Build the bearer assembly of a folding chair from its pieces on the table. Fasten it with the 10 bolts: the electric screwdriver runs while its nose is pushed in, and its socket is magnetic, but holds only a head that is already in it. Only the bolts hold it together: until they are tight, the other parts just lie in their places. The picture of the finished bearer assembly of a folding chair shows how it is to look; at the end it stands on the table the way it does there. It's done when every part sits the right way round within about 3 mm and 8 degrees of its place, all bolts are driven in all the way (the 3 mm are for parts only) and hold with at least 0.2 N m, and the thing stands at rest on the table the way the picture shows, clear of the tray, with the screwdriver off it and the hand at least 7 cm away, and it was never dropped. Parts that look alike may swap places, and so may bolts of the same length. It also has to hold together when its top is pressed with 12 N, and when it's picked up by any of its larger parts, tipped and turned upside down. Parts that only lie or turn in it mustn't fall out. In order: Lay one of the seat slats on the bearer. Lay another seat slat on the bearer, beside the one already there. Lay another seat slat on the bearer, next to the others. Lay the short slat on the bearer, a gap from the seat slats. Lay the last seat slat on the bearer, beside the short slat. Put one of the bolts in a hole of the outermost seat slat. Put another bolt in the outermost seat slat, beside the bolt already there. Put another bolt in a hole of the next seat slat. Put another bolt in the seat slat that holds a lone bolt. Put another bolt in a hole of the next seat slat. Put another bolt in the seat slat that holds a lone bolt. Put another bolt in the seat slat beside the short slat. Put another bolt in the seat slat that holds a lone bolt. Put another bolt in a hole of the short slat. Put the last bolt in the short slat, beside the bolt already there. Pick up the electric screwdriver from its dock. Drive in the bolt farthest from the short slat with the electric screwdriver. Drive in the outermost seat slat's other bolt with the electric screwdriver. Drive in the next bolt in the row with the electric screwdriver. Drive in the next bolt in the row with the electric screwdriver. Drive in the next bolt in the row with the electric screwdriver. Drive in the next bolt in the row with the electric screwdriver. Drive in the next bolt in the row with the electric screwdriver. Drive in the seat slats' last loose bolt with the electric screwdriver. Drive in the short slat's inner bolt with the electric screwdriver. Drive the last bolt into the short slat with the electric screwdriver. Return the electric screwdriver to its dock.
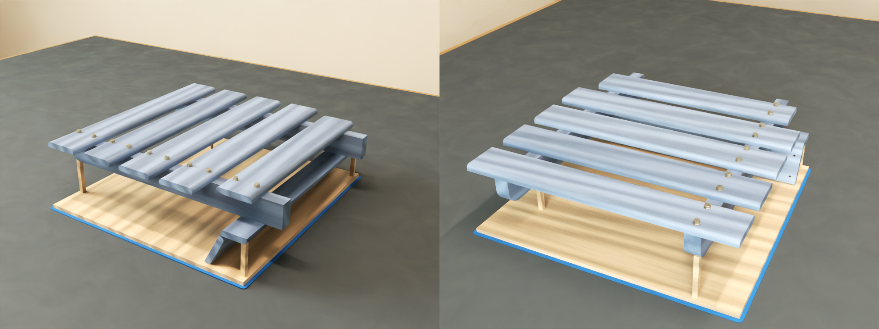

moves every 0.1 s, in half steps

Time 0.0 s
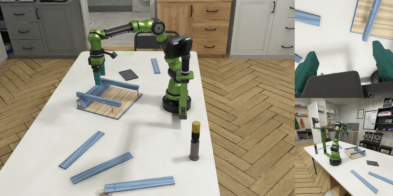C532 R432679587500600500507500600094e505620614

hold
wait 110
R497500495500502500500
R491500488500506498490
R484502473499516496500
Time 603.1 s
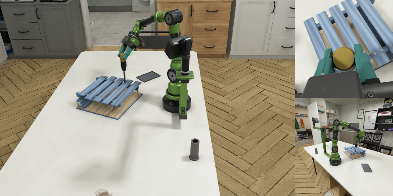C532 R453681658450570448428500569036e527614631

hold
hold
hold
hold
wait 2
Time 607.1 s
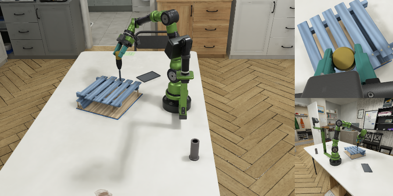C532 R446679661450570449428500569036e523615635

R500512500
R500514498
R500512498
R500512498
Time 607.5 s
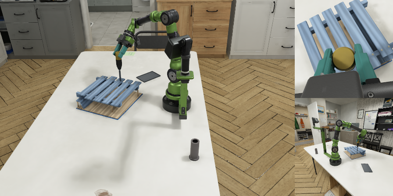C532 R446679661451570449428500570036e523615635

R500512500
hold
hold
R500512498
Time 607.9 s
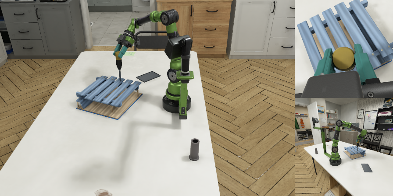C532 R446680661451570449428500569036e523615635

hold
R500512498
hold
hold
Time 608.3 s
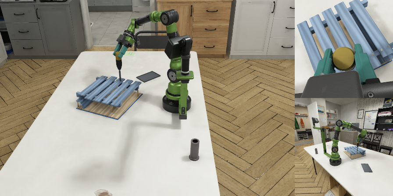C532 R446680661451570449428500569036e523615635

hold
hold
hold
hold
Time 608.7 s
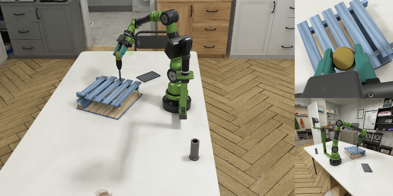C532 R446680661451570449428500569036e522615635

hold
R500512500
hold
hold
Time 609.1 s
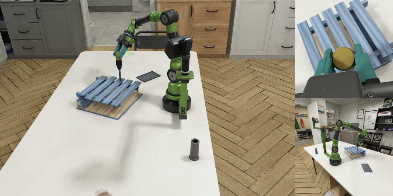C532 R446680661451570449428500569036e522615635

hold
hold
hold
hold
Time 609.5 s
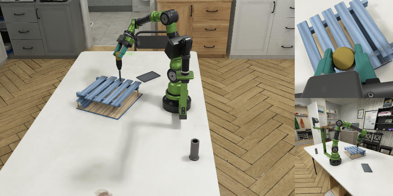C532 R446680661451570449428500569036e522615635

R500510498
hold
hold
hold
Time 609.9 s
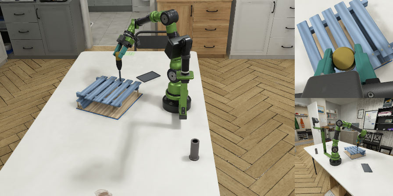C532 R446680661451570449428500569036e522615635

R500510500
hold
R500510498
R500512498
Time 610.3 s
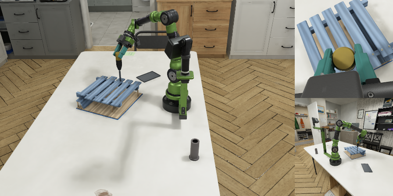C532 R446680661451570449428500570036e522615635

hold
hold
hold
hold
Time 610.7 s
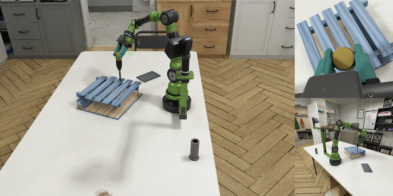C532 R446680661451570449428500569036e522615635

hold
hold
hold
hold
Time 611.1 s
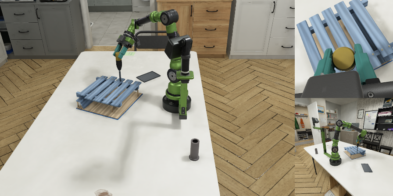C532 R446680661451570449428500569036e522615635

hold
R500512498
hold
hold
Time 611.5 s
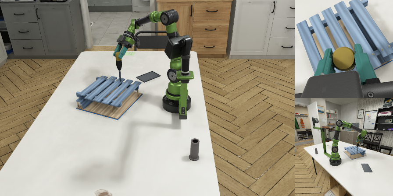C532 R446681661451570449428500569036e522615635

hold
hold
hold
hold
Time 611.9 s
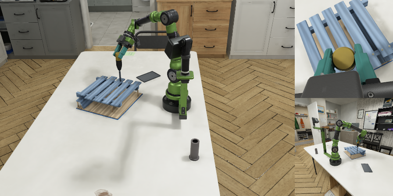C532 R446681661451570449428500569036e522615635

hold
hold
hold
hold
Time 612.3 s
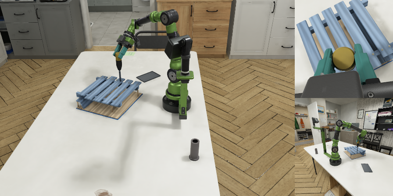C532 R446681661451570449428500569036e522615635

hold
hold
hold
hold
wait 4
